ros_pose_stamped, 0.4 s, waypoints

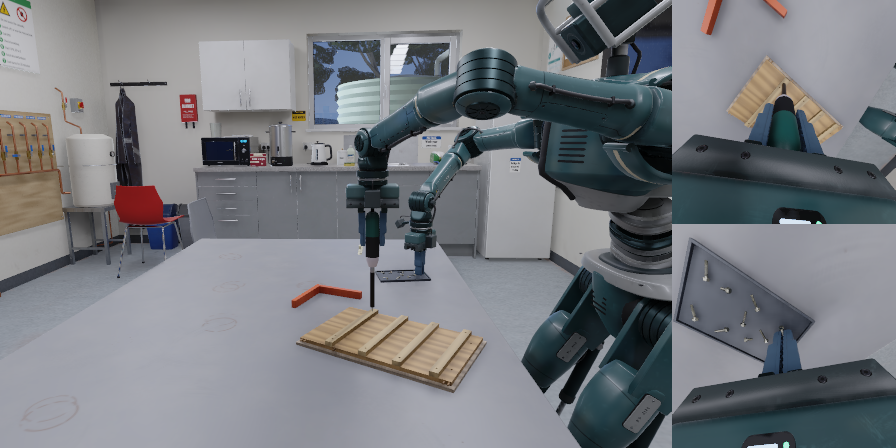R 368 -324 15, 0 0 -100, -58 -82 0, 2. L 515 19 189, 0 -1 -100, -100 1 0, 30. Base. Camera 529 948 404, 7 -98 -19, -100 -7 -1
right_pose: {position: {x: 0.3681, y: -0.3245, z: 0.0153}, orientation: {x: 0.953, y: -0.302, z: 0.001, w: 0.001}}
right_gripper: {position: 0.0015}
left_pose: {position: {x: 0.5149, y: 0.0194, z: 0.1887}, orientation: {x: 0.703, y: -0.711, z: 0.001, w: 0.003}}
left_gripper: {position: 0.0305}
base: {forward: 0.0000, left: 0.0000, turn_left: 0.000}

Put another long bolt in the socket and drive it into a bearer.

right_pose: {position: {x: 0.3678, y: -0.3255, z: 0.0277}, orientation: {x: 0.953, y: -0.302, z: 0.001, w: 0.001}}
right_gripper: {position: 0.0000}
left_pose: {position: {x: 0.5149, y: 0.0194, z: 0.1858}, orientation: {x: 0.703, y: -0.711, z: 0.001, w: 0.003}}
left_gripper: {position: 0.0000}
